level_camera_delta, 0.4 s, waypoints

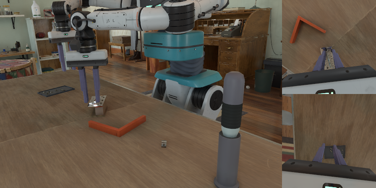R -344 202 1080, 0 100 0, -81 0 -59, 35. L -183 258 781, 0 100 0, -100 0 -1, 29. Base. Camera 323, -1 30 95, 100 5 0

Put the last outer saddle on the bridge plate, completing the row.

R500500501499500500500 L500488500500500500500 B500500500
